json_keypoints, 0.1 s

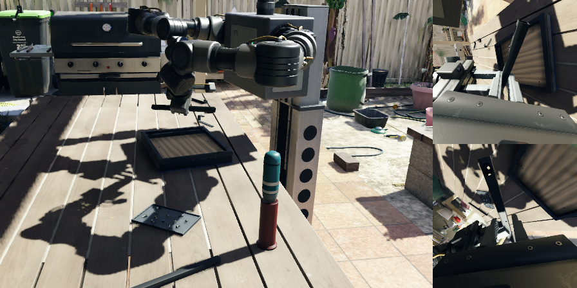R 418 151 204, 18 64 -74, -61 -52 -60, 30. L 410 179 205, -35 -72 -60, 38 48 -79, 13. Base. Camera 804 1387 543, -36 -87 -34, -93 38 2
{"right": {"points": [396.1, 73.5, 292.9, 433.3, 163.6, 218.6, 402.8, 137.8, 188.7]}, "left": {"points": [451.6, 265.4, 277.4, 416.3, 187.2, 191.8, 403.5, 171.2, 218.2]}, "base": [0.0, 0.0, 0.000]}

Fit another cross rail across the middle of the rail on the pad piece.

{"right": {"points": [395.7, 73.5, 292.6, 423.3, 156.1, 209.4, 411.1, 145.6, 197.4]}, "left": {"points": [451.5, 265.7, 277.5, 413.7, 184.3, 197.1, 405.9, 174.6, 213.2]}}
